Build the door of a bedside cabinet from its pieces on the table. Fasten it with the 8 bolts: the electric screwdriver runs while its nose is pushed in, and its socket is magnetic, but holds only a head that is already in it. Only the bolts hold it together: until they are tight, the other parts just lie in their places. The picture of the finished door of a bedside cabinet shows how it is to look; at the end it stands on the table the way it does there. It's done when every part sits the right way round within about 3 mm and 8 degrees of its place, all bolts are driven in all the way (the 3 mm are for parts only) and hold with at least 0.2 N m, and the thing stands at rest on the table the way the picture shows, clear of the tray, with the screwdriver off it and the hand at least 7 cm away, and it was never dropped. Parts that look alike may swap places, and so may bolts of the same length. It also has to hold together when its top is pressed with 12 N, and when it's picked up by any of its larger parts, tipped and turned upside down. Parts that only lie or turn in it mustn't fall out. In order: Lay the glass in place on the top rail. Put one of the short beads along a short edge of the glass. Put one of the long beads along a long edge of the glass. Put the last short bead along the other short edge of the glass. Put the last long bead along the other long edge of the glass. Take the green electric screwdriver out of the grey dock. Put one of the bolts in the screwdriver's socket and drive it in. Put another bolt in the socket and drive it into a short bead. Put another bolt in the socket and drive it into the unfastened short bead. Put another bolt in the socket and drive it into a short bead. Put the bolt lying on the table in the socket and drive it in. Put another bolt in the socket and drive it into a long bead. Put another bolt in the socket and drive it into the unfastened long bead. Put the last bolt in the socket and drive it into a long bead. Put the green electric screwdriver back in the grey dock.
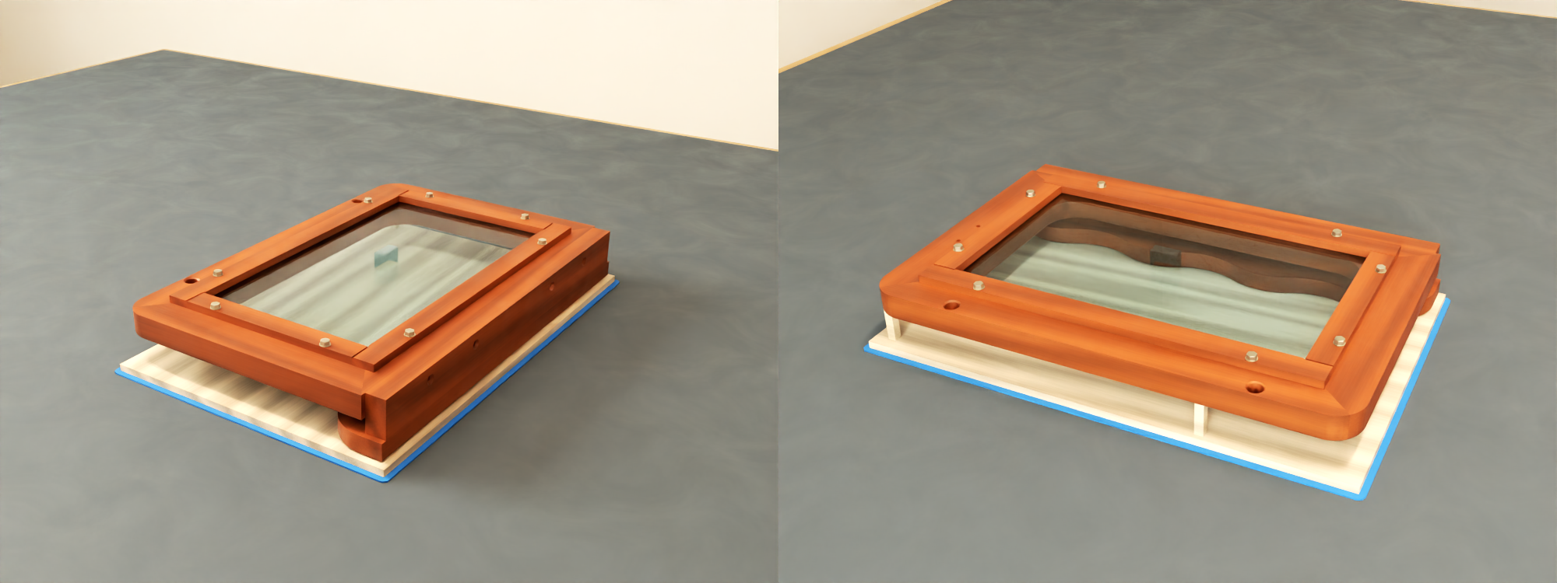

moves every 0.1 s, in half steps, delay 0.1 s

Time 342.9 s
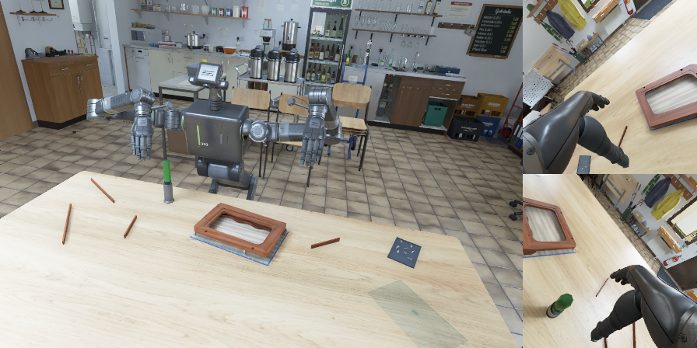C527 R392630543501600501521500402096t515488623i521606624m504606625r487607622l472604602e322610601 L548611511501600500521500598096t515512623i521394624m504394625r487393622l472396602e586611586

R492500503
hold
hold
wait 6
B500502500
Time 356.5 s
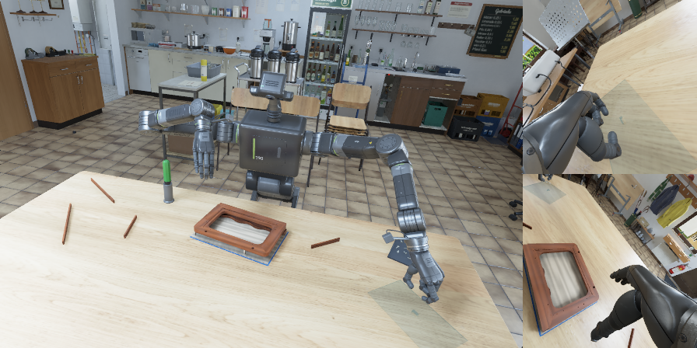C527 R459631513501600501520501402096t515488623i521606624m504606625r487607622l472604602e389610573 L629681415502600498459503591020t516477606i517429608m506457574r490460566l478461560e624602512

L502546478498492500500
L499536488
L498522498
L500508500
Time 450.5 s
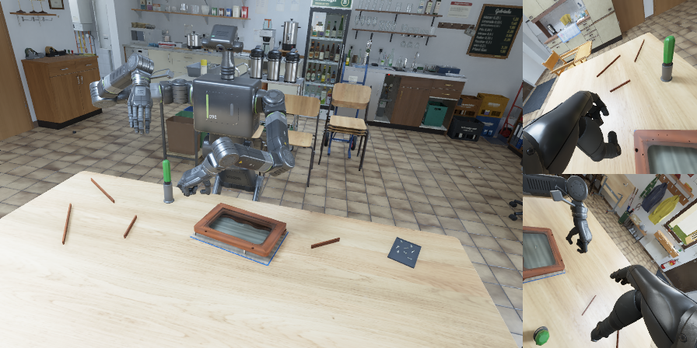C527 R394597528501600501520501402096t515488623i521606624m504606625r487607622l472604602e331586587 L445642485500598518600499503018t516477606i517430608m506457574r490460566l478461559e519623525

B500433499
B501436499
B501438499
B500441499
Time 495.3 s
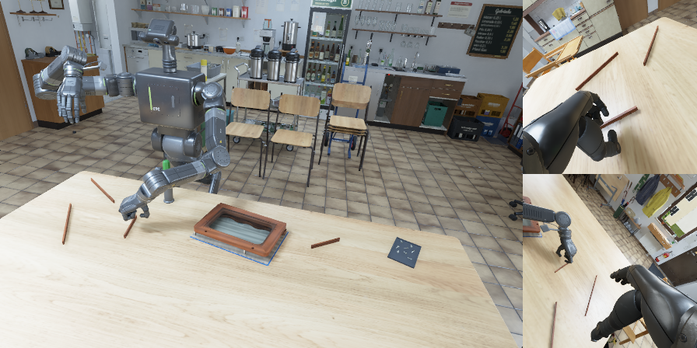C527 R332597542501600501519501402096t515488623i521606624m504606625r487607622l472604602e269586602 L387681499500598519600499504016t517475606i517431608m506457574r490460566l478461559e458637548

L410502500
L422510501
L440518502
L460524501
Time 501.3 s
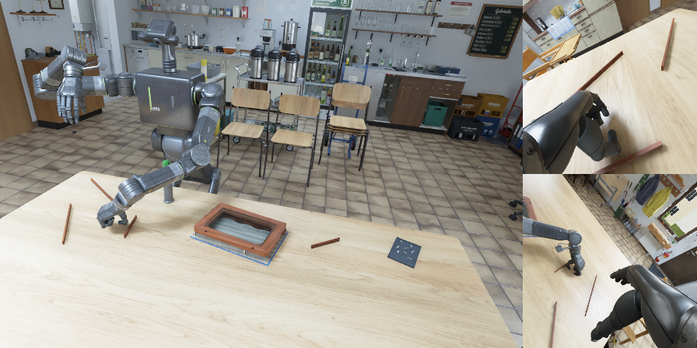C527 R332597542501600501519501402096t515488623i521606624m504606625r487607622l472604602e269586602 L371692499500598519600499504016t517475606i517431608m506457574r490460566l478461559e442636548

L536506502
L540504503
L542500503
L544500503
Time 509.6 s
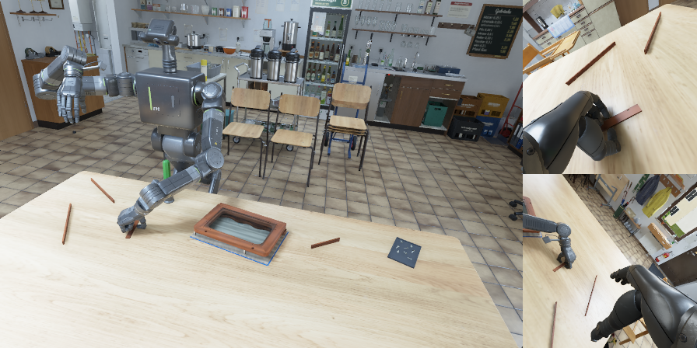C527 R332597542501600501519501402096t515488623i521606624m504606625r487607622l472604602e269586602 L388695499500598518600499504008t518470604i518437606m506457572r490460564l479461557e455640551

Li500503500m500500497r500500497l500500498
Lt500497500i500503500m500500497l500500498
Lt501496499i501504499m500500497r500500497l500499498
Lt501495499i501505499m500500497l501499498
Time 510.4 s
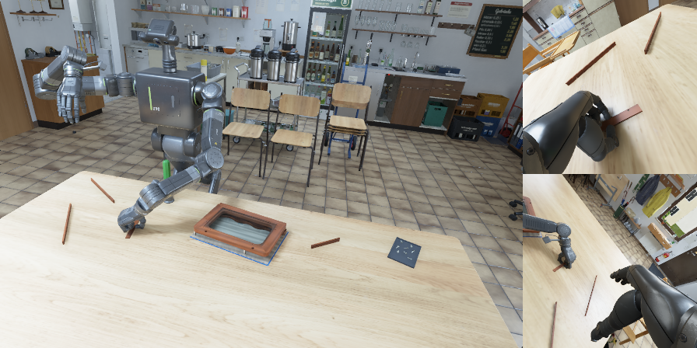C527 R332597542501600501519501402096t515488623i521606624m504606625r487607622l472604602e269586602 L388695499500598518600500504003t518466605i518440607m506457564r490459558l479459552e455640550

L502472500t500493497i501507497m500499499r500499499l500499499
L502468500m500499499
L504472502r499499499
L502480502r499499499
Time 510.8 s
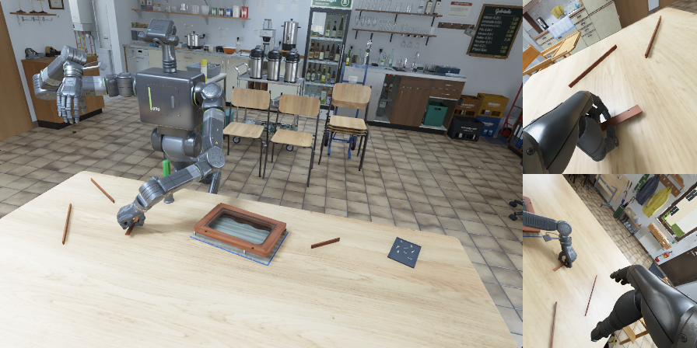C527 R332597542501600501519501402096t515488623i521606624m504606625r487607622l472604602e269586602 L388690499500598518600499504004t518466606i518440608m506455563r490458557l478458551e457638549

hold
hold
hold
hold
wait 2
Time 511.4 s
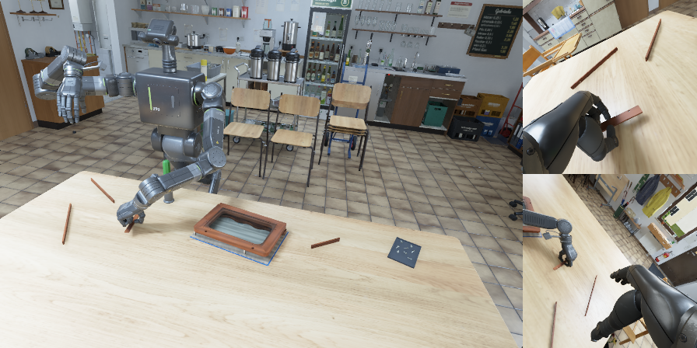C527 R332597542501600501519501402096t515488623i521606624m504606625r487607622l472604602e269586602 L388689499500598518600499504004t517466606i518440608m506455563r490458556l478458551e457638549

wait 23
Li502508496
hold
hold
hold
Li500507496
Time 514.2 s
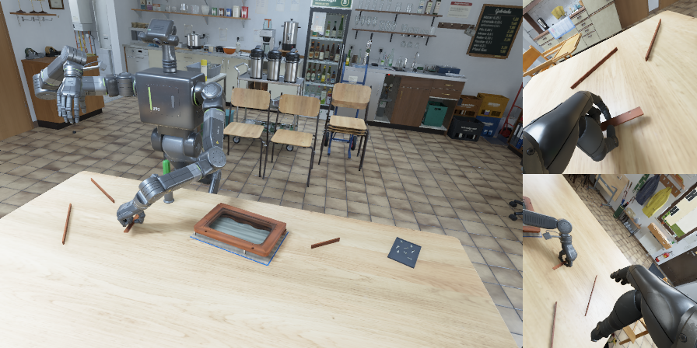C527 R332597542501600501519501402096t515488623i521606624m504606625r487607622l472604602e269586602 L388689499500598518600499504004t517466606i519440608m506455563r490458556l478458551e457638549

hold
hold
hold
hold
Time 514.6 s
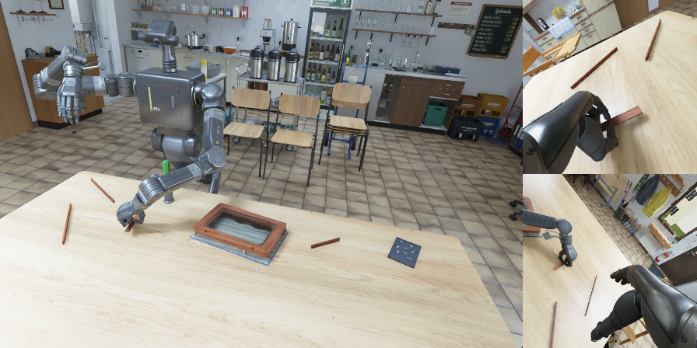C527 R332597542501600501519501402096t515488623i521606624m504606625r487607622l472604602e269586602 L388689499500598518600499504004t517466606i518440608m506455563r490458556l478458551e457638549

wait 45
L502492502
L506478502500502500500
L518464505500504500500
L544460507502508500500
L571466511502512500500
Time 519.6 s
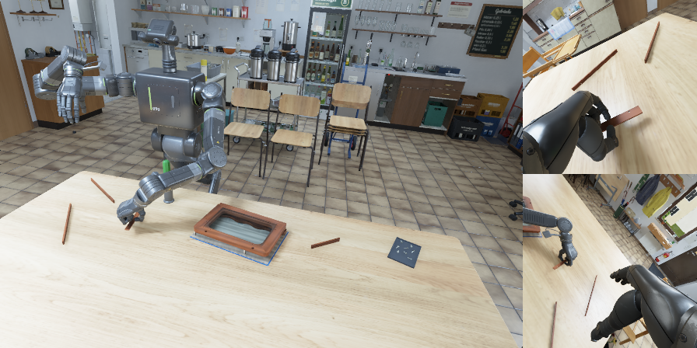C527 R332597542501600501519501402096t515488623i521606624m504606625r487607622l472604602e269586602 L390685499500598518600499502004t517466606i518440608m506455563r490458556l478458551e461637549

L597476515504516500500
L613482520504518500500
L621484520504520498500
L621486520504520498500
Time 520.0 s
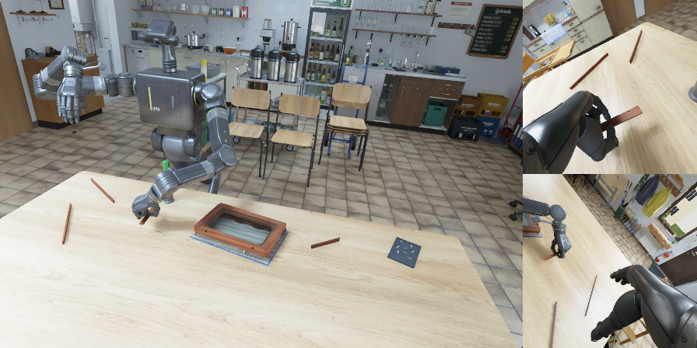C527 R332597542501600501519501402096t515488623i521606624m504606625r487607622l472604602e269586602 L408680502502598520600499492004t517466606i518440608m506455563r490458556l478458551e474636551

L621486518504520498500
L621484518504520498500
L621482518504522496500
L619482518504522496500
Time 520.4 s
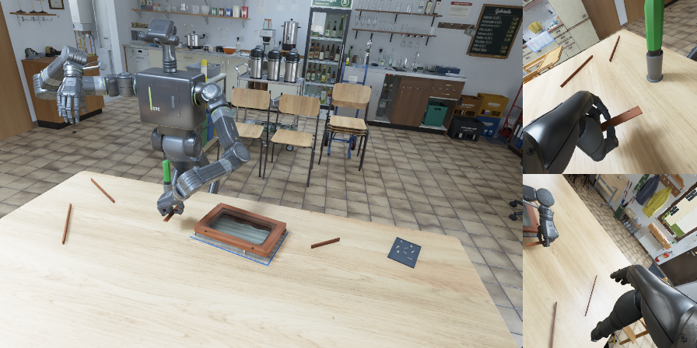C527 R332597542501600501519501402096t515488623i521606624m504606625r487607622l472604602e269586602 L434677506507597521597498477004t517466606i518440608m506455563r490458556l478458551e486633555

L613484516504520498500
L607488515504518498500
L595496515502518498500
L581506516502514496500
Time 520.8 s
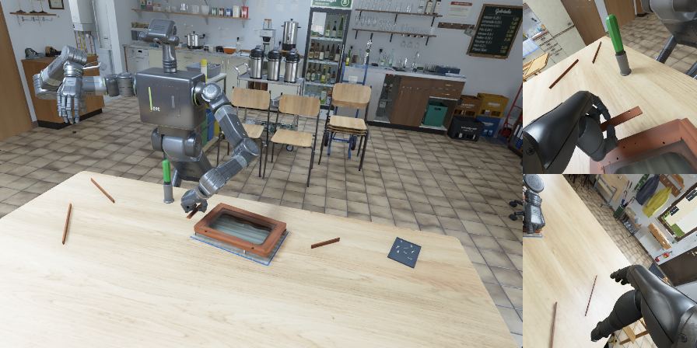C527 R332597542501600501519501402096t515488623i521606624m504606625r487607622l472604602e269586602 L455675509510597522593498465004t517466606i518440608m506455563r490458556l478458551e495629557

L557516512502510498500
L536520508502506498500
L514522505
L506518502
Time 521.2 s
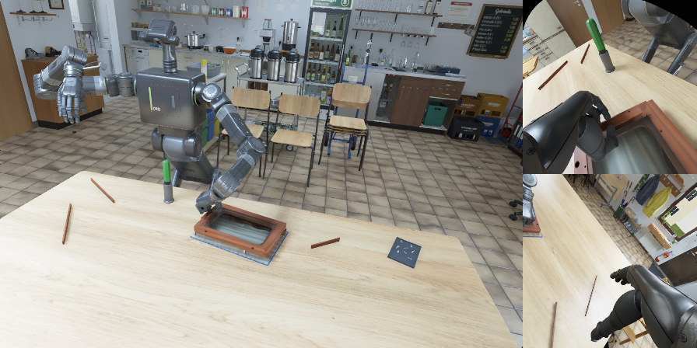C527 R332597542501600501519501402096t515488623i521606624m504606625r487607622l472604602e269586602 L464678510512597523592498460004t517466606i518440608m506455563r490458556l478458551e497628559

L500512502
L500504502
hold
L500498502
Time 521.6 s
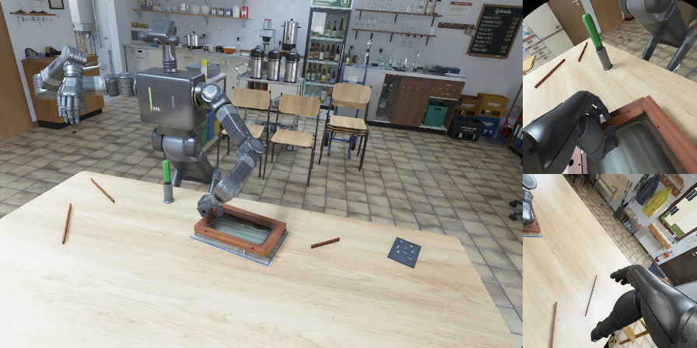C527 R332597542501600501519501402096t515488623i521606624m504606625r487607622l472604602e269586602 L464681510513597523592497460004t517466606i518440608m506455563r490458556l478458551e497629559

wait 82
L500500502
L498502502
L498506500502500498500
L498508500
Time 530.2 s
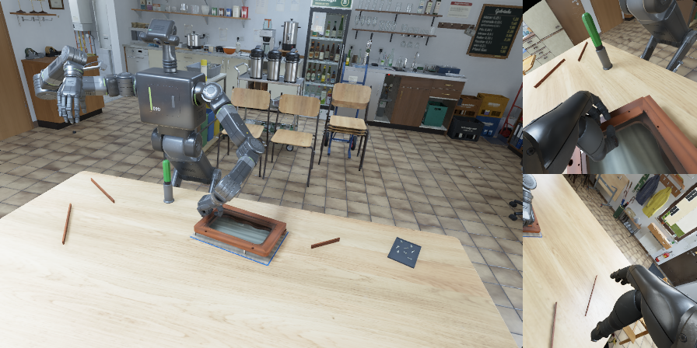C527 R332597542501600501519501402096t515488623i521606624m504606625r487607622l472604602e269586602 L464681510513597523592497460004t517466606i518440608m506455563r490458556l478458551e497629559

L498506500
L498504502
L500502502
L502502500
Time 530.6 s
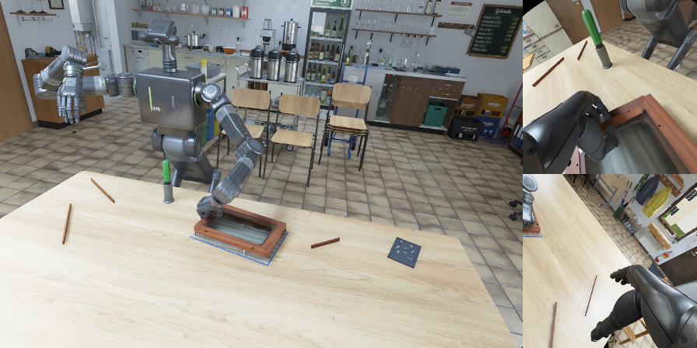C527 R332597542501600501519501402096t515488623i521606624m504606625r487607622l472604602e269586602 L464683510513596524592497460004t517466606i518440608m506455563r490458556l478458551e496629558

L504504500
hold
L506504500
L508504499t500493498
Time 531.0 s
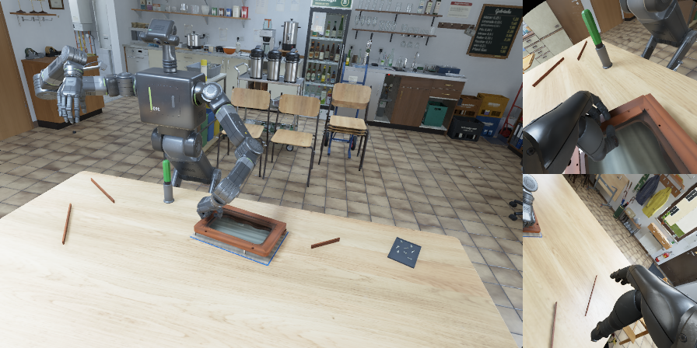C527 R332597542501600501519501402096t515488623i521606624m504606625r487607622l472604602e269586602 L464683510513596524592497460004t517466606i518440607m506455563r490458556l478458551e496629558

hold
L504506500
hold
hold
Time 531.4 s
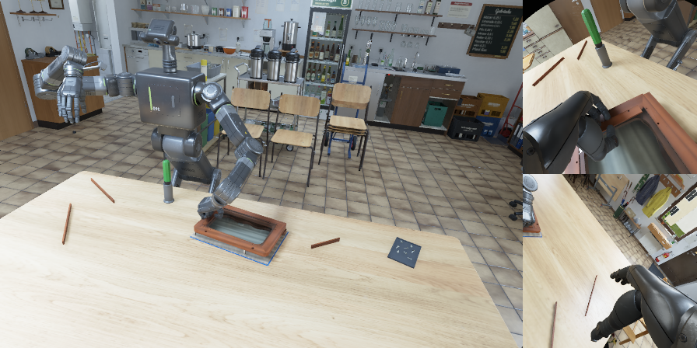C527 R332597542501600501519501402096t515488623i521606624m504606625r487607622l472604602e269586602 L465683510513596524592497460004t517466606i518440607m506455563r490458556l478458551e496629558

hold
hold
hold
hold
hold
hold
hold
hold
hold
hold
hold
hold
Lt500493497
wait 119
Lt499493497
hold
hold
hold
hold
hold
hold
hold
hold
hold
hold
hold
hold
hold
hold
hold
hold
hold
hold
hold
hold
hold
hold
hold
hold
hold
hold
hold
hold
hold
hold
hold
hold
hold
hold
hold
hold
hold
hold
hold
hold
hold
hold
hold
hold
hold
hold
hold
hold
hold
hold
hold
hold
hold
hold
hold
hold
hold
hold
hold
hold
hold
hold
hold
hold
hold
hold
hold
hold
hold
hold
hold
hold
hold
hold
hold
hold
hold
hold
hold
hold
hold
hold
hold
hold
hold
hold
hold
hold
hold
hold
hold
hold
hold
hold
hold
hold
hold
hold
hold
hold
hold
hold
hold
hold
hold
hold
hold
hold
hold
hold
hold
Lt499494497i501506497
Lt500498499i501502499
Lt500501500i500499500
hold
L500502502
Lt500501500i500499500
L500498502t499505501i499496500
Lt499508503i499494500m500501504r500500503l500502502
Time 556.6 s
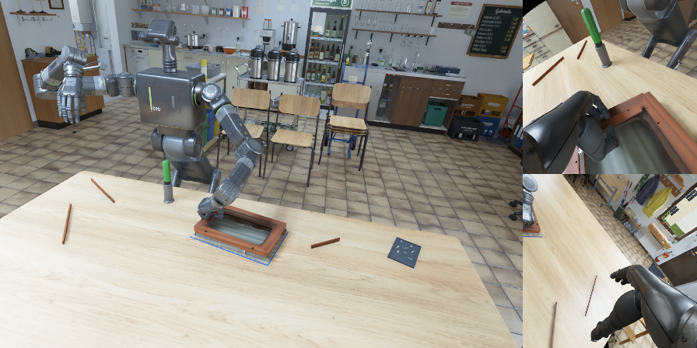C527 R332597542501600501519501402096t515488623i521606624m504606625r487607622l472604602e269586602 L464684510513596524592497460006t518467605i518438607m506455563r490458556l478458551e495629558

Lt499508503i499496500m500501506r500501504l500501503
Lt500507501m500500506r501503504l501502506
Lt500505501m500500506r500501505l500500504
L502490500m500500505l500500502
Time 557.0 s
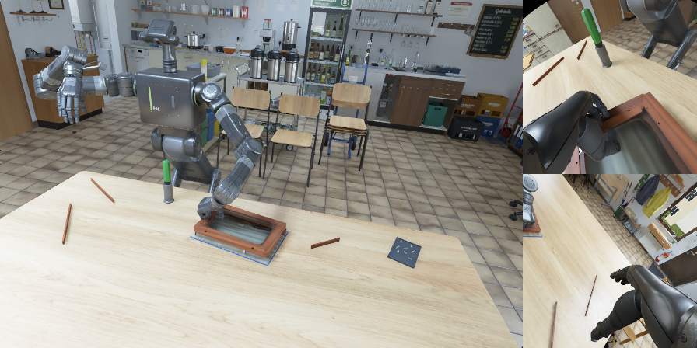C527 R332597542501600501519501402096t515488623i521606624m504606625r487607622l472604602e269586602 L464683510513596524592497460015t517475606i517433607m506456569r490460560l478460555e495629558

L504476500t500502500m500501504r500500504l500500502
L512460499498498502500t500499500m500500503r500500502e520480501
L524454496494498504500i500502501r500500503l501501503
L545464489489498507500t500495500i500504501
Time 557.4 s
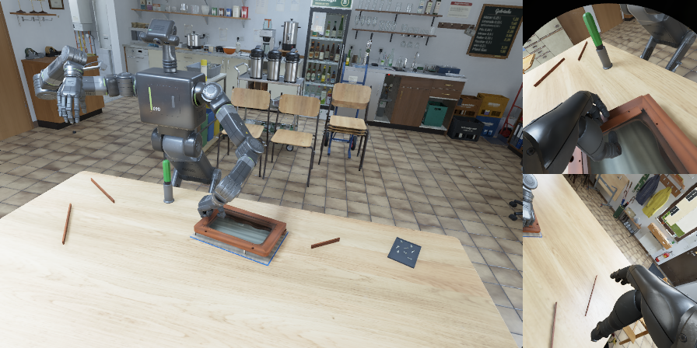C527 R332597542501600501519501402096t515488623i521606624m504606625r487607622l472604602e269586602 L466679509513596523592497461016t517476607i517433607m506457574r490460565l478460558e499626558

L559482484485498509500t500495500i500505501r500500501e531476510
L571494481483498511500t500495500i501505500
L571494481483498511500i501506500
L574494479483498511500t500498499i501506499
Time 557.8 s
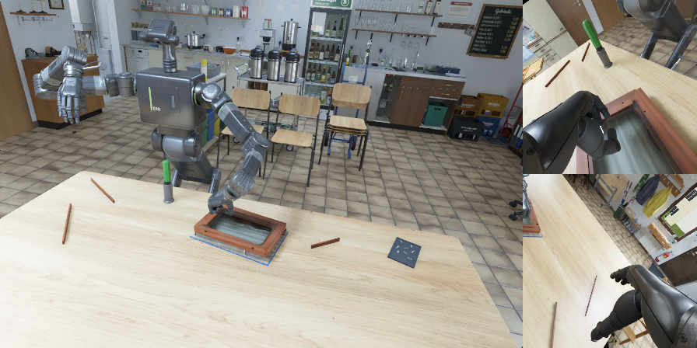C527 R332597542501600501519501402096t515488623i521606624m504606625r487607622l472604602e269586602 L479675505506599513593500462007t517470607i518439608m506456574r490459566l479461560e504622560

L572496479483498509500t500497500i500506500
L565504482483498509500t500497500i500505500
L557512486485498507500t500496500i500505500
L539522493490500505500t500496499i501505499
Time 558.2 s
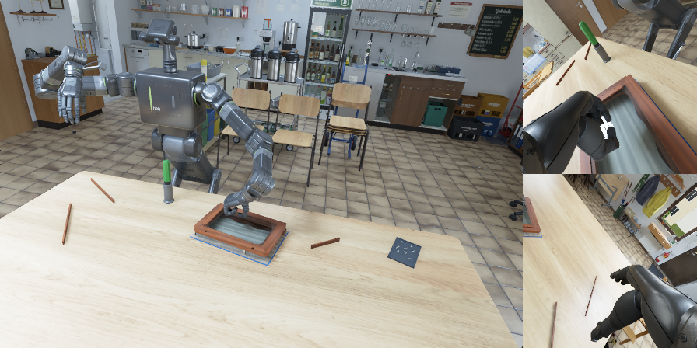C527 R332597542501600501519501402096t515488623i521606624m504606625r487607622l472604602e269586602 L490676501500600503593502463002t517467607i519445609m506456574r490459566l479461560e506620561

L518526497t500496499
L504524500t500496500
L500518502t500496500
L500510502
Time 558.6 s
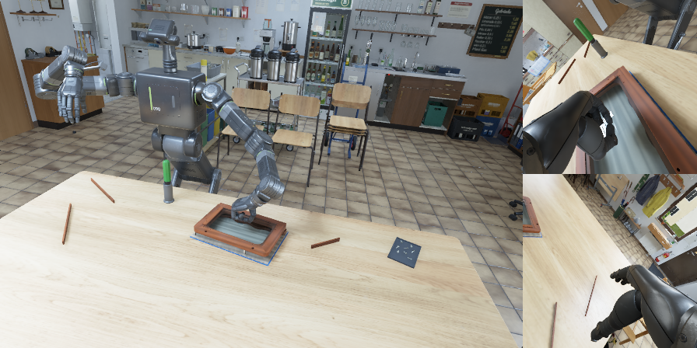C527 R332597542501600501519501402096t515488623i521606624m504606625r487607622l472604602e269586602 L494681500498600500593502463000t517463606i519449608m506456574r490459566l479461560e505621560

L498506502t500496500
Lt500495500
L498500502t500499499i500502499
Lt501497498i501504498m500500498r500500498l500500499
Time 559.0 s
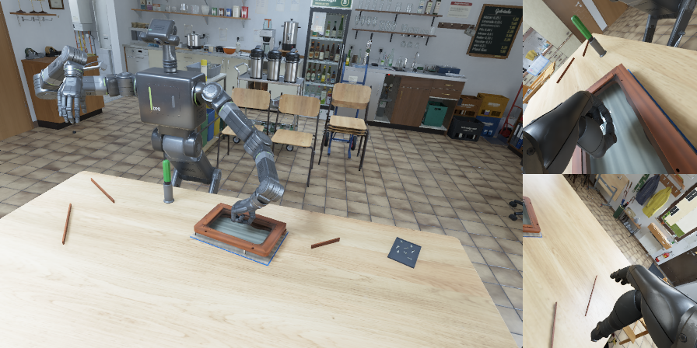C527 R332597542501600501519501402096t515488623i521606624m504606625r487607622l472604602e269586602 L494683500498600500593502463000t517460607i519448608m506456574r490459566l479461560e504621560

Lt501494496i501507496m500500497r500500497l500500497
Lt501493496i501508496m500500497r500500497l501500497
Lt501493496i501507496m500500497r500500497
Lm500500497r500500497l501499498
Li499505496m500500497r500500497l500500498
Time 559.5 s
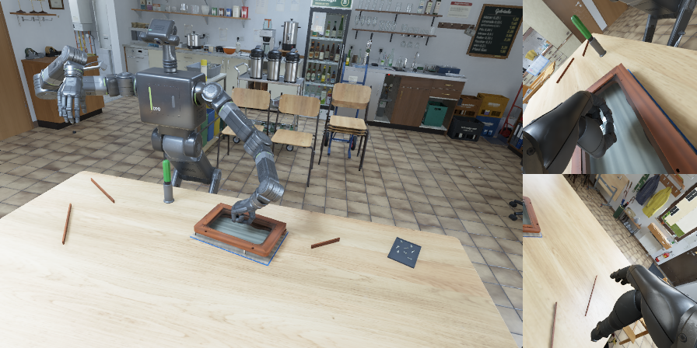C527 R332597542501600501519501402096t515488623i521606624m504606625r487607622l472604602e269586602 L494683500498600500593502463000t517460606i522451607m506456570r490460562l479461557e504621560

Lt501493496i498504497m500500497r500500497l500500498
Lm500500497r500500497l500500498
Lt502493496m500500497l500499498
Li499506496m500500497r500499498l500499498
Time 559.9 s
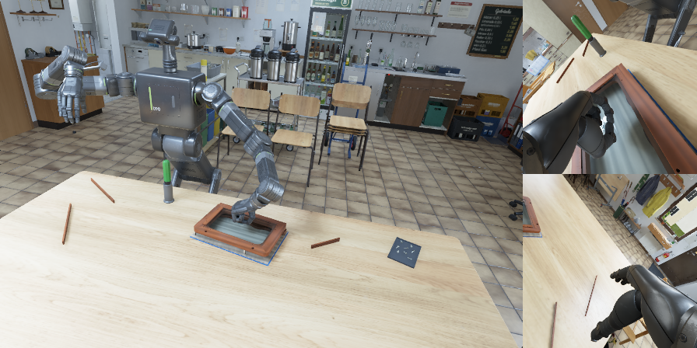C527 R332597542501600501519501402096t515488623i521606624m504606625r487607622l472604602e269586602 L494683500498600500593502463000t517459606i521450607m506456567r490460559l479460554e504621560

Lm500500497r500499498l500499498
Lm500499498
Lm500499498r500499499l500499499
Lm500499499l500499499
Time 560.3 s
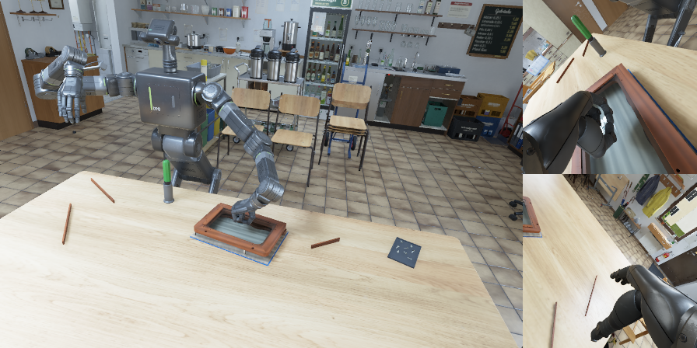C527 R332597542501600501519501402096t515488623i521606624m504606625r487607622l472604602e269586602 L494683500498600500593502463000t517459606i522450607m506455563r490458556l478458551e504621560

Lr499499499
Lr499499499
hold
hold
Lr500499500
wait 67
L498498500
L498498498
hold
L498498498
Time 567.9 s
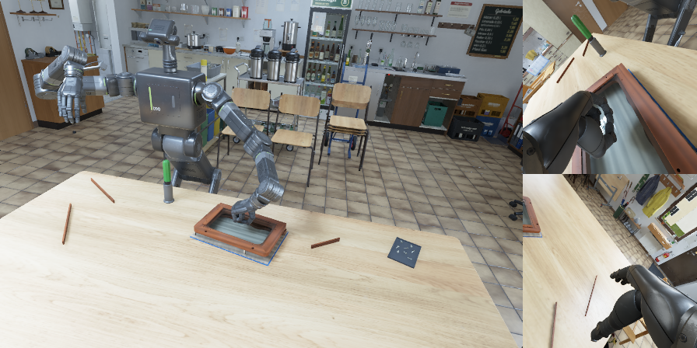C527 R332597542501600501519501402096t515488623i521606624m504606625r487607622l472604602e269586602 L494683500498600500593502463000t517459606i522450607m506455563r490457556l478458551e504621560

hold
L496496498
hold
hold
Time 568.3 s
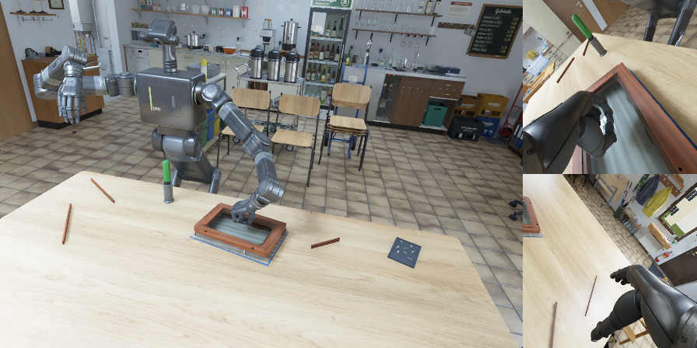C527 R332597542501600501519501402096t515488623i521606624m504606625r487607622l472604602e269586602 L493683499498600500593502463000t517460606i522450607m506455563r490457556l478458551e503621559

L498498500i499505497
L498498498
hold
hold
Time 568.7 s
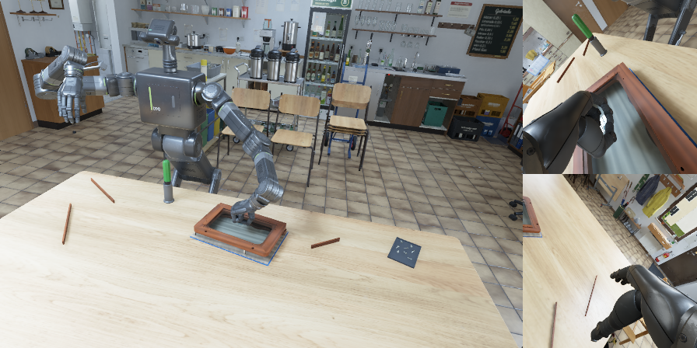C527 R332597542501600501519501402096t515488623i521606624m504606625r487607622l472604602e269586602 L493683499498600500593502463000t518459606i522451607m506455563r490457556l478458551e503621559

L496498500
hold
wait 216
L500486502t501495497i499504497m500501502r500501501l500500501
L499472508t500497499i498500499m500501506r500502504l500501503
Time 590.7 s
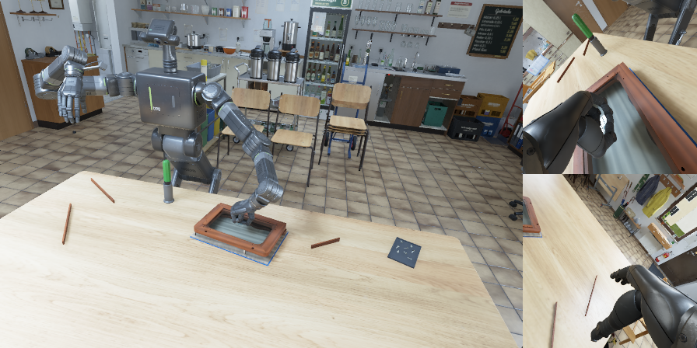C527 R332597542501600501519501402096t515488623i521606624m504606625r487607622l472604602e269586602 L493682499498600500593502463000t518459606i522451607m506455563r490457556l478458551e503621559

L479460515502500498500t500504500i498494500m500501510r500501507l500502506
L448460525508500495500t500506501i498493501m500501509r500500507l500501506
L420466529513500493500i499493501m500500506r500501506l500501505
L406474532517502491500t500503501i499496501l500501504e500508506
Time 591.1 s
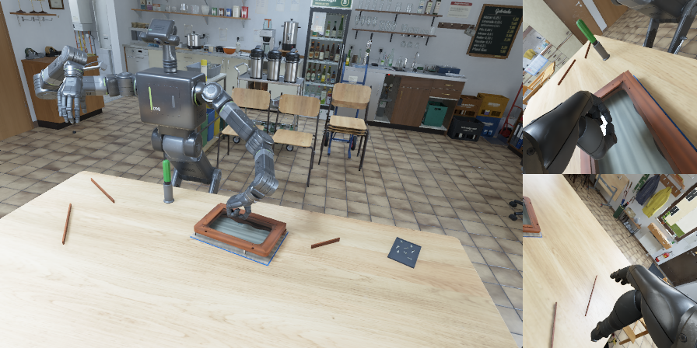C527 R332597542501600501519501402096t515488623i521606624m504606625r487607622l472604602e269586602 L486675502501600504593500463000t517464606i519444608m506457573r490458564l478460558e507621562

L404484529517502493500t501505500i499494500
L412490526515502493500t500506500
L426500521512500495500t500505501i499495500
L442512520510500495500t500507500i499492500
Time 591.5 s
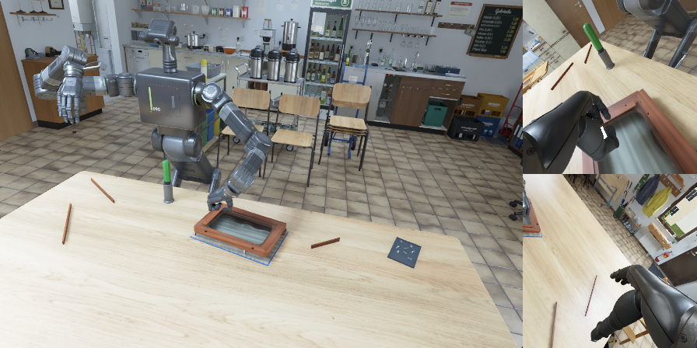C527 R332597542501600501519501402096t515488623i521606624m504606625r487607622l472604602e269586602 L469674508507599514592499462007t517469607i518438608m506456574r490459566l478461560e504624561

L463522515
L481526509t500504499
L496518506
L500508504
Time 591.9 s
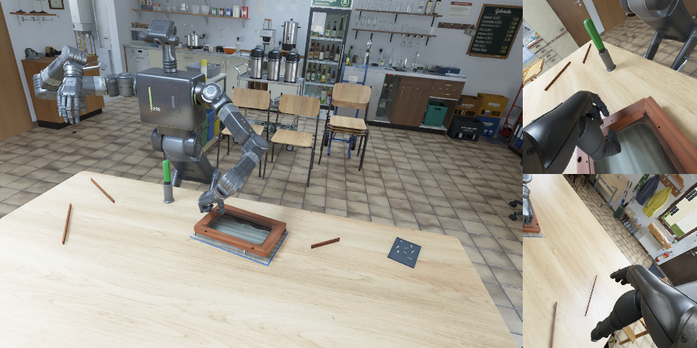C527 R332597542501600501519501402096t515488623i521606624m504606625r487607622l472604602e269586602 L464678510508598516592499462015t517474606i517431608m506456574r490459566l478461560e502626561

L500500502500500500500
L500498500
hold
hold
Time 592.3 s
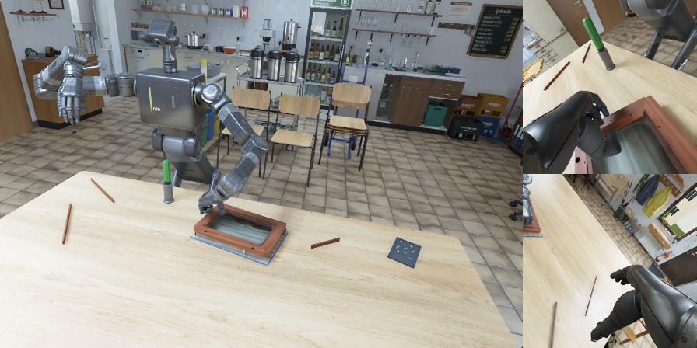C527 R332597542501600501519501402096t515488623i521606624m504606625r487607622l472604602e269586602 L464678510508598517592499462016t517474606i517431608m506456574r490459566l478461560e502626561

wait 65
L500502502
L500512502
L500520502500502502500
L500520502
L500516500
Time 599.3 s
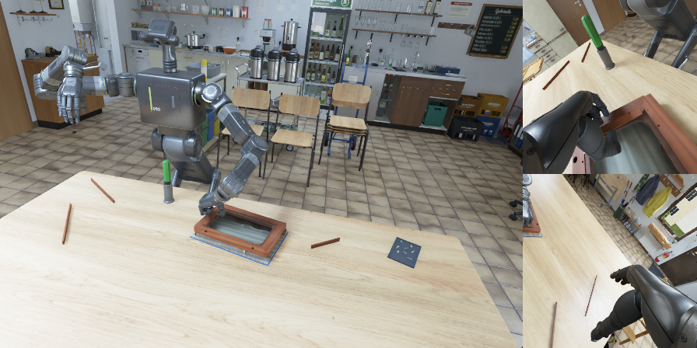C527 R332597542501600501519501402096t515488623i521606624m504606625r487607622l472604602e269586602 L464682510507598517592500461016t517474606i517431608m506456574r490459566l478461560e501627561

L498512500
L498510502t500499500
Lt500497499i500503499m500500499l501500499
L500502502t500495498i500505498m500500497r500500497l501500497
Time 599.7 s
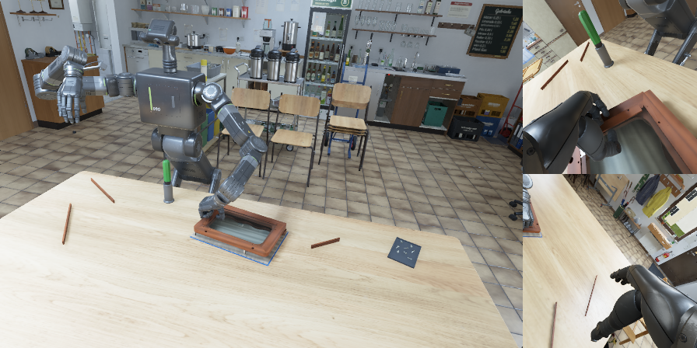C527 R332597542501600501519501402096t515488623i521606624m504606625r487607622l472604602e269586602 L464684510507598516592500461015t517474606i517432607m506456574r490459566l478461560e500628561

Lt500493498i501507497
Lt500495499i501504499m500500497r500500497l501500497
Lt500496500i500504500m500500497r500500497l501500497
Lt500497500i500503500m500500497
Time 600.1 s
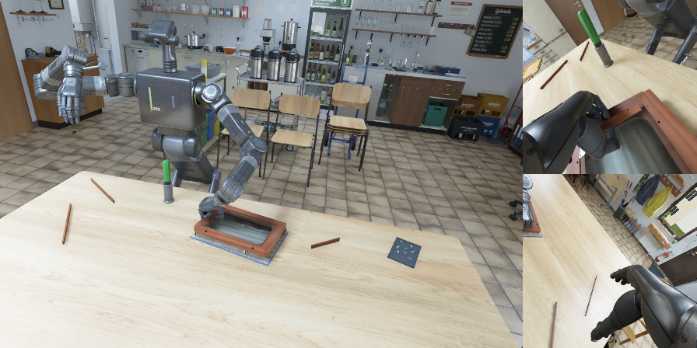C527 R332597542501600501519501402096t515488623i521606624m504606625r487607622l472604602e269586602 L464684510507598516592500461006t518468604i518438605m506456571r490460562l479461557e500628561

Lt500496500i500504500m500500497r500500497l500500498
Lt501495499i501504499m500500497r500499497l500500498
Lt501495499i501505499m500500497l500500498
Lt501494498i501505498m500500497r500499497l500499498
